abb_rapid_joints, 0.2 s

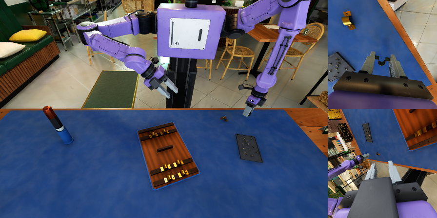R joints 83 60 91 118 -51 -59 63, 440 -65 235, -1 71 -71, 0 -71 -71, 36. L joints 134 19 -19 128 33 -5 -11, 325 375 51, 0 -1 -100, -72 69 -1, 41. Torso joints 768. Base. Camera 989 -58 634, -74 -5 -68, -9 100 2
T_ROB_R: MoveAbsJ [82.7,59.6,91.1,117.9,-50.7,-59.2,62.8], vmax, fine, tool0;
T_ROB_R: g_MoveTo 35.7;
T_ROB_L: MoveAbsJ [133.9,18.9,-19.2,127.8,33.3,-4.5,-11.2], vmax, fine, tool0;
T_ROB_L: g_MoveTo 41.3;
Set_torso [768.3];
Set_base [0.0,0.0,0.0];

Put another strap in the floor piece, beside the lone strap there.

T_ROB_R: MoveAbsJ [80.7,55.9,89.9,116.8,-55.8,-55.4,64.1], vmax, fine, tool0;
T_ROB_L: MoveAbsJ [138.1,16.7,-17.0,129.6,30.0,-9.8,-14.3], vmax, fine, tool0;
T_ROB_L: g_MoveTo 31.2;
Set_torso [767.2];
